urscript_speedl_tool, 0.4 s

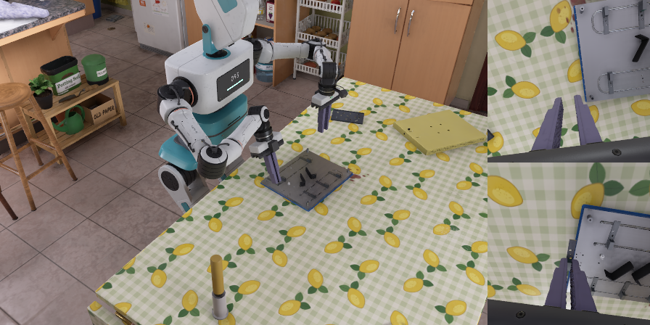R 102 1078 1303, 25 94 -24, 69 0 72, 7. L 309 1032 1577, 1 100 0, -69 1 -72, 21. Base. Camera 1153, -1 61 79, 100 2 0

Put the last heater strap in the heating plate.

speedl(in_tool([0.033, 0.222, -0.013, 0.00, 0.00, 0.00]), a=5) # right
rq_move(255) # right
speedl(in_tool([0.000, 0.000, 0.000, 0.00, 0.00, 0.00]), a=5) # left
rq_move(214) # left
set_base([0.000, 0.000, 0.000])
